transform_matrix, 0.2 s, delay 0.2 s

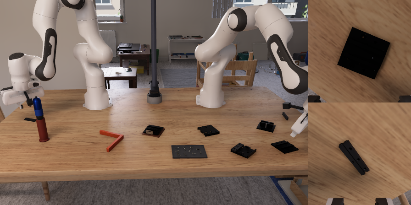R 263 -703 98, -13 -9 -99, 63 -78 -1, 32. L 615 591 109, -25 -22 -94, -66 75 0, 80. Camera 1541 -50 631, -92 3 -38, 3 100 0
right matrix: 0.768 0.627 -0.133 0.263 0.620 -0.779 -0.090 -0.703 -0.160 -0.014 -0.987 0.098; gripper: 0.032
left matrix: -0.709 -0.658 -0.254 0.615 -0.621 0.753 -0.218 0.591 0.334 0.003 -0.942 0.109; gripper: 0.080

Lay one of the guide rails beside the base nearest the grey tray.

right matrix: 0.417 0.909 -0.012 0.251 0.909 -0.417 -0.016 -0.700 -0.020 -0.004 -1.000 0.060
